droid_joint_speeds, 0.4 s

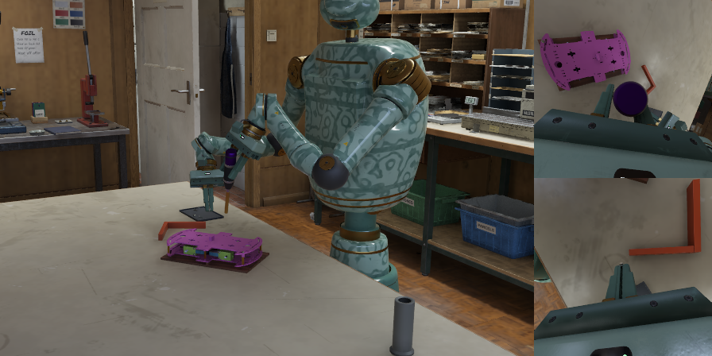R joints 1 33 1 106 91 -105 150, 378 -301 57, 13 44 -89, 95 -31 -1, 2. L joints 51 6 -62 113 71 -128 137, 424 -58 230, 44 -25 -86, 20 -91 37, 32. Torso joints 365. Base. Camera 1194 1558 626, -47 -85 -23, -88 48 1

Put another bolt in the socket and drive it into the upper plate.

[-0.01, -0.45, -0.01, -0.07, 0.15, 0.30, -0.40, 1.00, 0.00, 0.00, 0.00, 0.00, -0.01, 0.01, -0.01, 1.00, 0.001, 0.000, 0.000, 0.000]
